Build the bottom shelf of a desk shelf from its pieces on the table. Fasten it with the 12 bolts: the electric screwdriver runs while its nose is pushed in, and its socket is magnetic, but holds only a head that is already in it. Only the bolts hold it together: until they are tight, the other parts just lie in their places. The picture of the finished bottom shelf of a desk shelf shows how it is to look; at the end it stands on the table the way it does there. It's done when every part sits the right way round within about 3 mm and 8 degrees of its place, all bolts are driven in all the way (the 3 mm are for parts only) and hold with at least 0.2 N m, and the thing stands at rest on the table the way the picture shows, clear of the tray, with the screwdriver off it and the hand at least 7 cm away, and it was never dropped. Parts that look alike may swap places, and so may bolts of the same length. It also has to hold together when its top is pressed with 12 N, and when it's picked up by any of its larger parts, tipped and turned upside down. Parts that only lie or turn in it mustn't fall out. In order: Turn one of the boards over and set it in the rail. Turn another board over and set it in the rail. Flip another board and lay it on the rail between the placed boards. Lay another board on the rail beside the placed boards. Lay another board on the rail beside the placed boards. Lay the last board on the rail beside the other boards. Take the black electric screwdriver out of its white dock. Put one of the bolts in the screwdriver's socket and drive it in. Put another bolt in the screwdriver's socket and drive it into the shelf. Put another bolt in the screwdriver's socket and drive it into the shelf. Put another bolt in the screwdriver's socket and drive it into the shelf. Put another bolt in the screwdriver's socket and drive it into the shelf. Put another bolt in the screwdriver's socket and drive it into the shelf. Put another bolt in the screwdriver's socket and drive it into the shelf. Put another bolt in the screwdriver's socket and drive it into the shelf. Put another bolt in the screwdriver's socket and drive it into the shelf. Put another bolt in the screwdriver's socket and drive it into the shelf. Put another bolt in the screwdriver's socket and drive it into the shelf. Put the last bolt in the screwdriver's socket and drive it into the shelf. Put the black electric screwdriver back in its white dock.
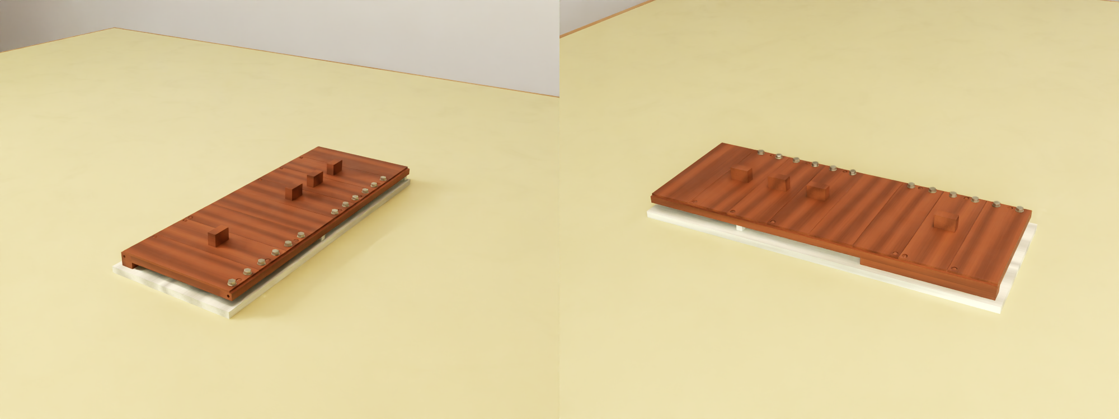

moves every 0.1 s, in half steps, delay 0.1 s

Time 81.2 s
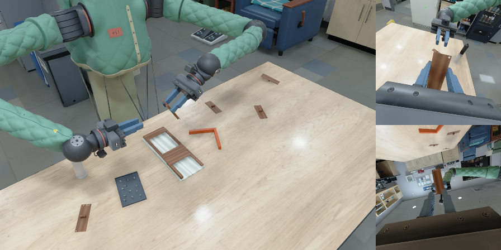C541 R457662435577515563437499578021e303613443 L481662453432551447438499579038e579647594

R471552467460500549500e513476496 L527612484535500455500
R473546465460500547500e521472493 L527602482533502457500
R473546465458500548500e528480490 L529604484535502455500
R475546466460500549500e534484487 L528600486535500457500
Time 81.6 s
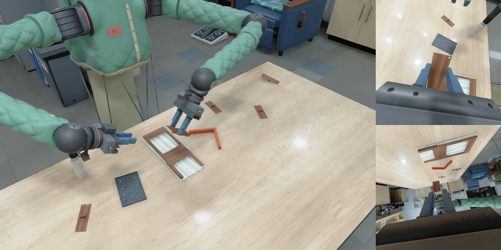C541 R450673427563557552437499578021e302606444 L486686449454582465439499579038e574635581

R473544464460500547500e543482484 L528598488533500457500
R471546463460498549500e547486483 L526598490533502458500
R471544463460500549500e556486480 L523590493530502462500
R471542463460500549500e562486479 L517582496523502467500
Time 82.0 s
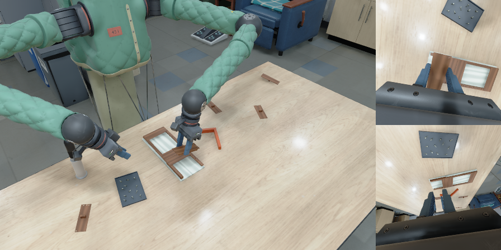C541 R444684418538587532437499578021e307603443 L492709445481598488439498580038e564629564

R471540465460500549500e566488478 L510572500516500478500
R473538467465498543500 L506564501508500489500
R476532470473498532500e554506480 L504550501503500496500
R481528477482500524500e539522484 L502540502
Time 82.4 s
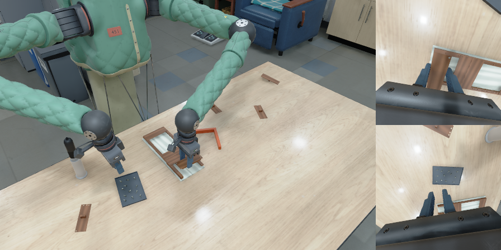C541 R438693409507599507438499578021e316599439 L495724445495600499440498580038e556630553

R486524486490500513500 L500528502
R491514493 L497518504
L498504502
hold
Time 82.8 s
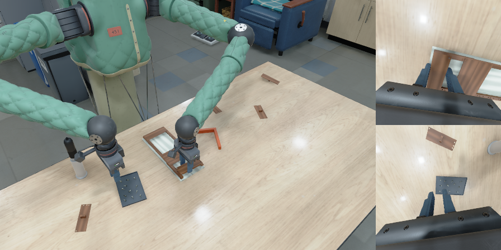C541 R436697406499600500438499578021e319602438 L495730444495600499440498580038e555634552

hold
hold
hold
hold
hold
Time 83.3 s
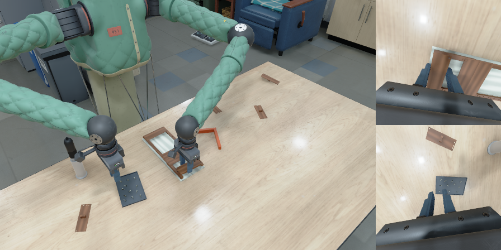C541 R436697406499600500438499578021e319602438 L495730444495600499439498580038e555635552

hold
R500496502
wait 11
L502498502500500498500
L502502502499500494500
L500506502499500492500
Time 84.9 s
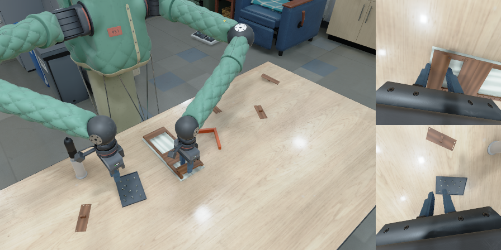C541 R436697406499600500438499578021e319602438 L495731444496600499439499580038e554634552

L500506502
L500504502
L501500504
hold
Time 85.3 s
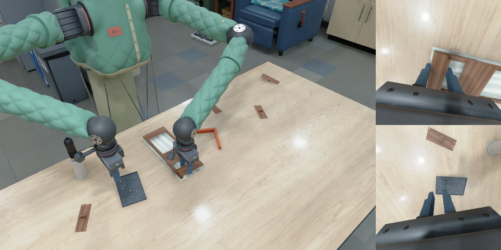C541 R436697406499600500438499578021e319602438 L495732444499600499439501580038e553634551

L501496504
L501498504
L501500504500500498500
L502500502503500496500
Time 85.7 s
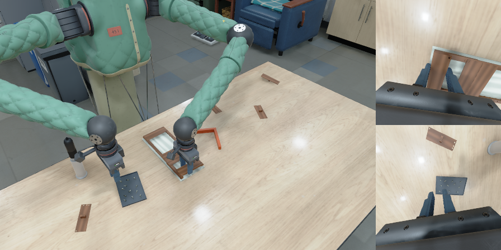C541 R436697406499600500438499578021e319602438 L495732445499600499439501580038e554634551

L500500502503500494500
L502500502503500496500
L501500504
L499504504
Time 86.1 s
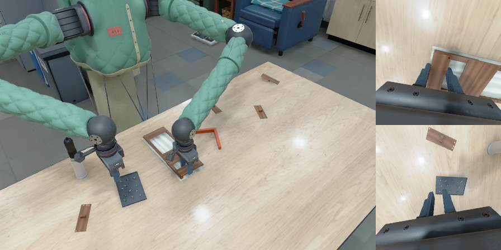C541 R436697406499600500438499578021e319602438 L495733444502600500440501580038e552634549

hold
L499504504
L500504502
L500506502
hold
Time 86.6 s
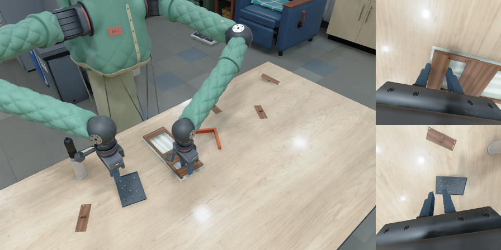C541 R436697406499600500438499578021e319602438 L495733445502600500439501580038e552634549

hold
hold
hold
hold
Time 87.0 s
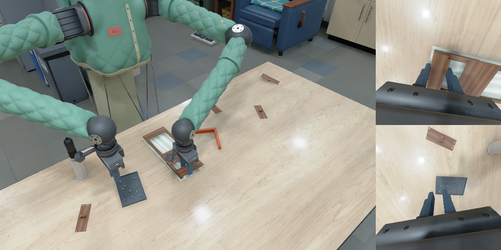C541 R436697406499600500438499578021e319602438 L495733445502600501440501580038e552634549

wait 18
L499498504
L497490504502500502500
L498482502504500503500
L498478502504500503500
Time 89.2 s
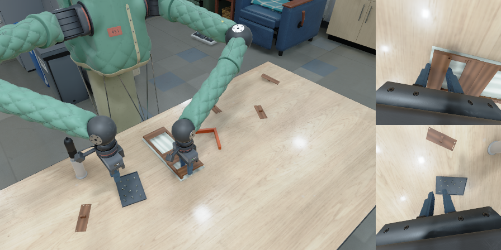C541 R436697406499600500438499578021e319602438 L495733445502600501440501580038e552634549

L498484502
hold
hold
hold
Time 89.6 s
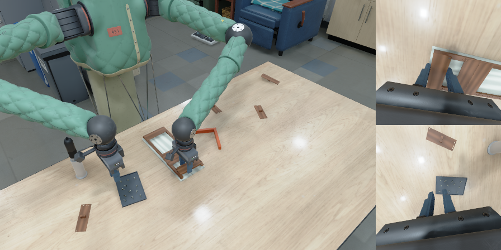C541 R436697406499600500438499578021e319602438 L495730444501600503440498580038e552633549

hold
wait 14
L501502504502500500500
L501506504
L499508504502500502500
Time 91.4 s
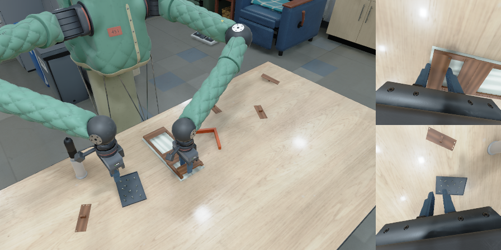C541 R436697406499600500438499578021e319602438 L495731444500600504440497580038e552633549

L500506502
hold
hold
L501496504
hold
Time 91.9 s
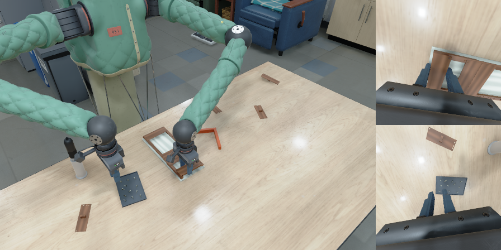C541 R436697406499600500438499578021e319602438 L495733444499600505440496580038e551635549

L503498505500500498500
L501500504503500496500
L502500502503500494500
L500500502503500494500
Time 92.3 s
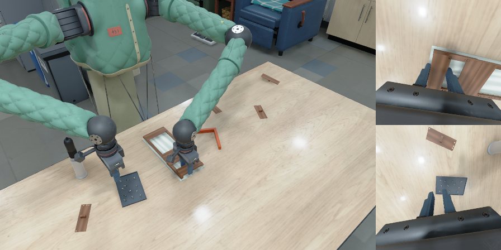C541 R436697406499600500438499578021e319602438 L495733445501600505439496580038e551635548

L502500502
L502502502
L499502504
L499502504
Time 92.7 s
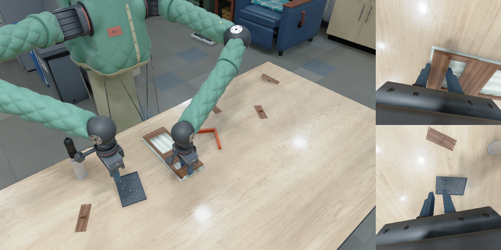C541 R436697406499600500438499578021e319602438 L495734445503600507439497579038e550634547

hold
L502498500
L500500502
hold
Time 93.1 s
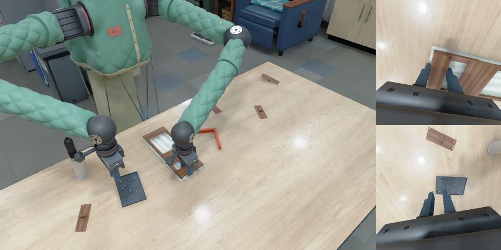C541 R436697406499600500438499578021e319602438 L495734445503600507439497579038e550635547

hold
L499500504
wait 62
L500500502502500500514
L500500502502500500507
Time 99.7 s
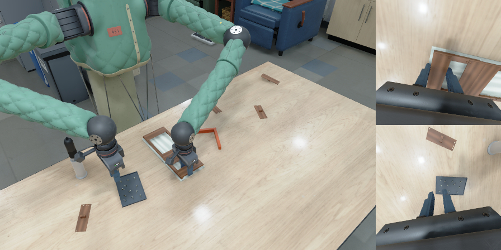C541 R436697406499600500438499578021e319602438 L495735445503600506439497580038e550635547

L499500504500500502500
hold
hold
hold
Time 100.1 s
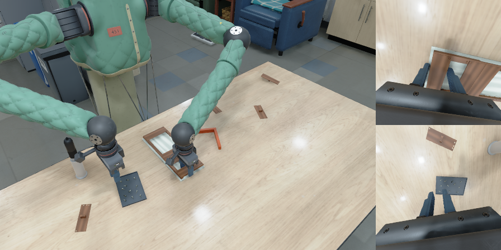C541 R436697406499600500438499578021e319602438 L495735445503600507439496580045e550635547

R499496504
L500482502
L501464504
L511450520
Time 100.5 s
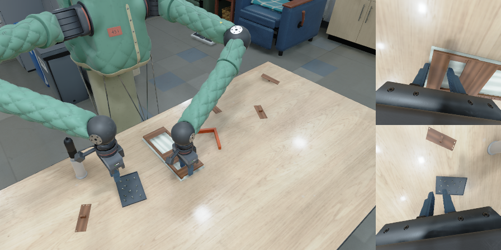C541 R436697406499600500438499578021e319602438 L495733445503600507440496580045e550635547

L524448540500498500503
L539454563500494500500
L550468581500490500500
L557484592500484500500
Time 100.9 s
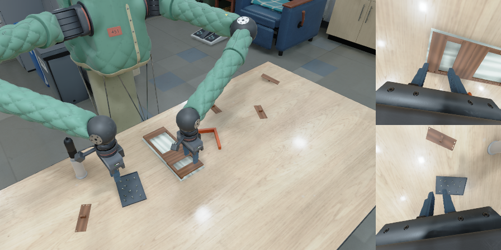C541 R436697406499600500438499578021e319602438 L501723454503600507437497578048e557628555

L558492594500478502500e553496575
Re519504495 L554496593502472502500
L556498594502468502500
L557494592502468502500
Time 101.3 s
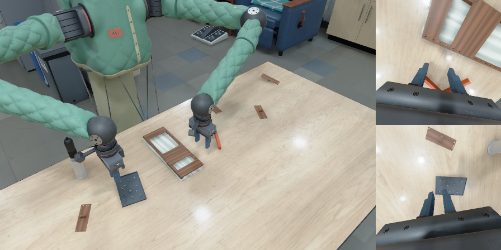C541 R436697406499600500438499578021e319603438 L514722474501600507425496566048e571625573

L560502598502468502500
L558496594502468502500
L554496593504468501500
L554498593504468501500
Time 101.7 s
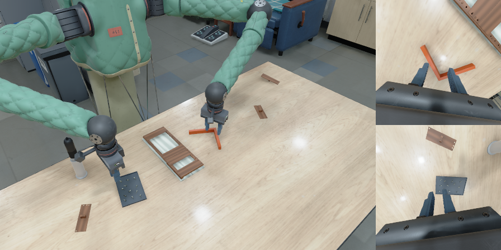C541 R436697406499600500438499578021e319601438 L527722494497600507411494545048e581624594

L553498589502468502500e523502587
Re519504493 L555498591502468502500
L556498594502468500500e516500592
Re517514495 L556502596504468501500
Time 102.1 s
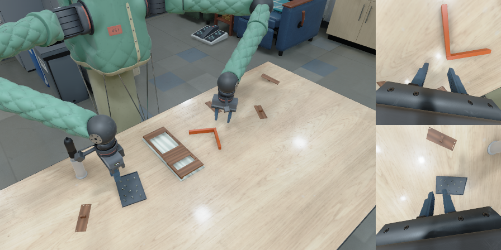C541 R436697406499600500438499578021e320600438 L539722513495600508403493522048e587623616

L555494589504468501500e509498588
L554504593504468503500
L557494590504468501500
L555500591504468501500
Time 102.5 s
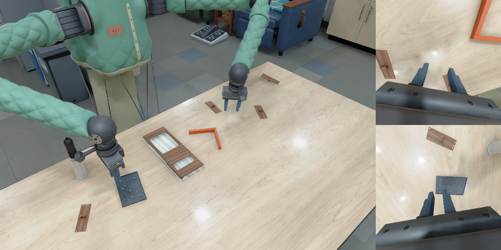C541 R436697406500600500438499578021e319601438 L551722532492599508400492498048e589623640

L556498594504468501500e494500590
L556498594504468501500
L555496591506468501500
L557496592506468501500
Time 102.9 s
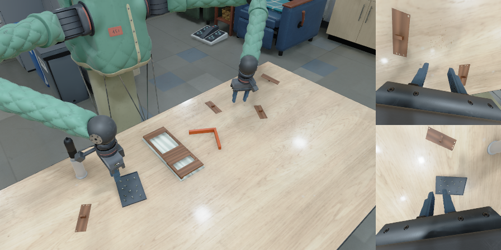C541 R436697406499600500438499578021e319602438 L563722552489599509404492474048e588623662

L555498591506468501500e482500578
L553498589506468501500
L557498592506468499500
L555498591506468499500
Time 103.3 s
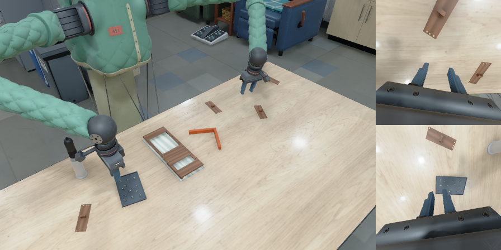C541 R436697406499600500438499578021e319601438 L576722571486598510413492451048e583623683

L555496591504468501500
L555496589506468501500
L555498591508468499500
L553498591506470499500
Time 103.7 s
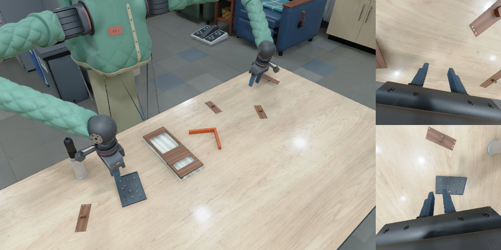C541 R436697406499600500438499578021e320602438 L589722591483598510427495431048e576625701

L554498593506472499500
L551496589506476499500
L550498585504480499500
L543500573504488501500
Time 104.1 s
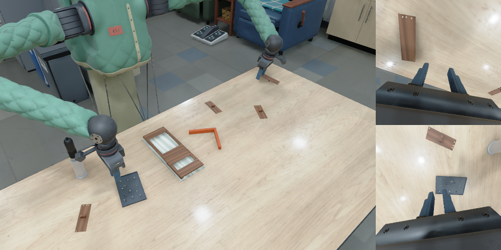C541 R436697406499600500438499578021e320602438 L601722610481598511442498418048e568626715

L540504567502492500500
L530508553
L523510546502498498500
L516514531
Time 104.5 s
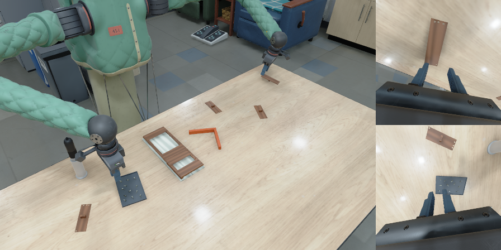C541 R436697406499600500438499578021e320602438 L609724623480597511447498415048e563626722

L508518513
L502512502500500500500
hold
hold
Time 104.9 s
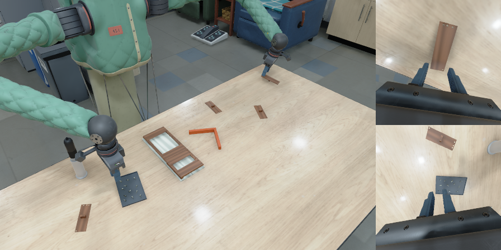C541 R436697406499600500438499578021e320602438 L611728626480597511447499415048e563626723

hold
hold
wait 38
L498502502
L497512504
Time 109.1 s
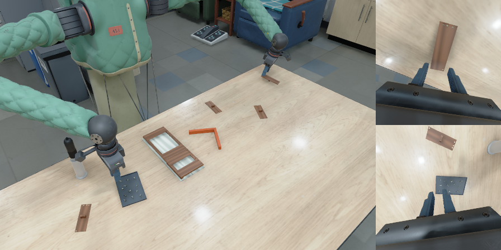C541 R436697406499600500438499578021e320602438 L611727626480597511447499415048e563626723

L500518502
L500516500
L498510500
L496504501
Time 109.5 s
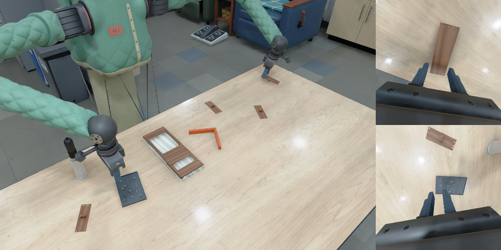C541 R436697406499600500438499578021e320602438 L611731627480597511447499415048e563626721

L496502501
L496502499
hold
hold
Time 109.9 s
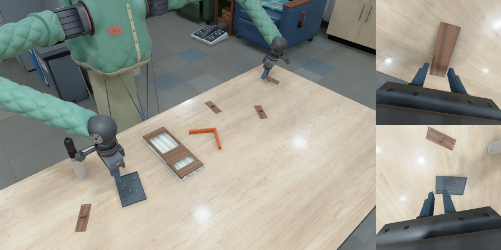C541 R436697406499600500438499578021e320602438 L611733627480597511447499415048e564626721

L498496500500500500487
hold
hold
hold
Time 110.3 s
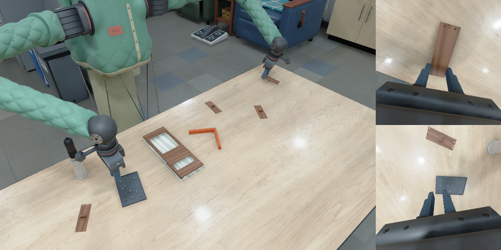C541 R436697406499600500438499578021e320602438 L611733627480597511447499415038e564626721

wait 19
R501496504500500500503 L498490502
R513490518 L498472502
R529480533500496500500 L500450500
R543472547502490498500 L500432502
R552468559505478495500 L496416499495504503500
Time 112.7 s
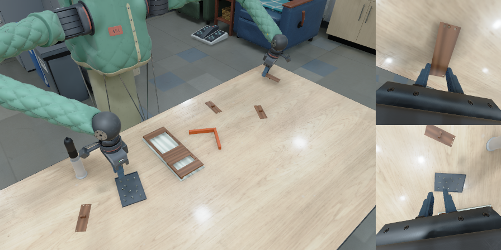C541 R440695410499600500437499578024e322601437 L611728626480597511447499415038e563626723

R555468563505460491500e540490492 L491402491488512510500
R550470556506446487500 L485398481479520517500
R543474547507440483500 L478396470470528522500
R538478542507440481500 L470398457464532525500
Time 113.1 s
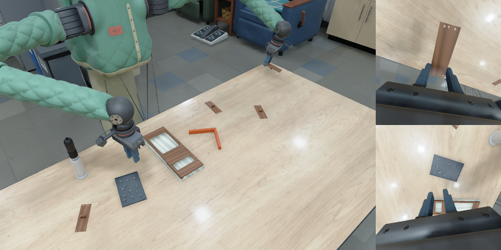C541 R451689422505600504418501558024e328599436 L610709625474597505441488420038e559625727

R535478536505440481500 L462408444460534524500
R535480536503440480500e519510495 L458418433456536524500
R535480538501442478500 L453430422452534523500
R534478540500442476500 L446444415450532521500
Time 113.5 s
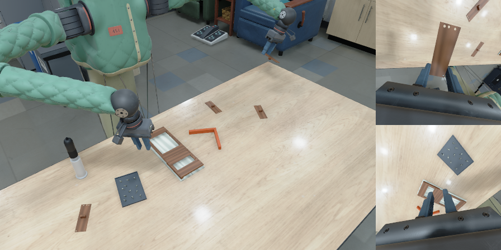C541 R459685429514598511403511521024e329601435 L604691615459591488429461442038e559624728

R532478539500440476500 L443454410449530518500
R531478537498442475500 L440462406447530516500
R533478537496444473500e517516493 L440468404445526514500
R533478537494444473500 L442472404444524512500
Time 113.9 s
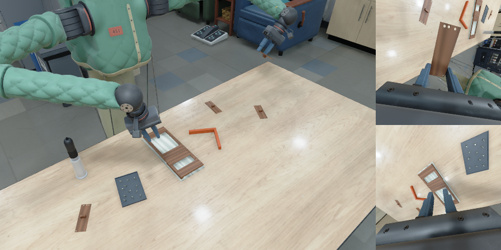C541 R468680438525595520408530473024e330605435 L591679594440573468427433485038e562624723

R534476540492442471500 L440474404442522511500
R534480540490444470500 L440478406442520509500
R536476540491446468500 L442474404440516507500
R534476542489446466500e521522495 L442472402438514507500
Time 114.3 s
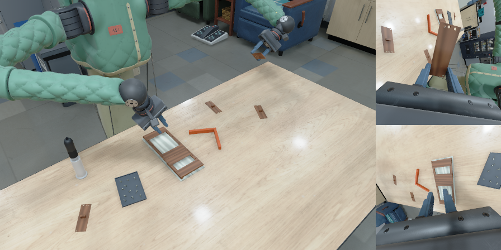C541 R476676446534590527435543437024e332609434 L579673574428551453434430526038e568624715

R532476539487448466500 L442472404438510507500e538504435
R533476537487450466500e523528493 L442472406439508505500
R535474538485450463500 L444470404437504502500e538508423
R533482537483452463500 L444478406439502503500
